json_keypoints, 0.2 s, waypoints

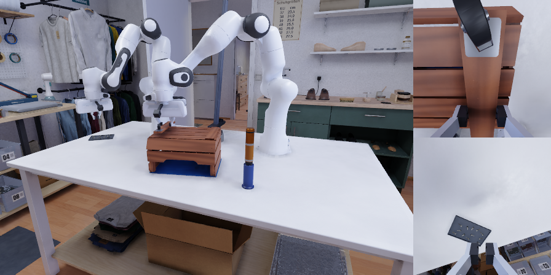R 306 -643 165, 1 0 -100, 90 -43 1, 9. L 427 -85 200, -1 1 -100, 22 -98 -1, 36. Camera 1372 522 468, -88 -37 -29, -39 92 -1
{"right": {"points": [304.8, -643.5, 285.0, 292.5, -636.8, 165.0, 318.9, -649.4, 165.1]}, "left": {"points": [427.6, -86.5, 319.5, 433.0, -112.3, 199.1, 420.8, -57.3, 200.0]}}

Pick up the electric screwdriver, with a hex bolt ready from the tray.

{"right": {"points": [267.3, -674.7, 269.0, 255.2, -666.2, 149.0, 279.4, -683.2, 149.0]}, "left": {"points": [424.1, -97.1, 309.5, 426.1, -106.8, 189.5, 421.1, -86.1, 189.6]}}
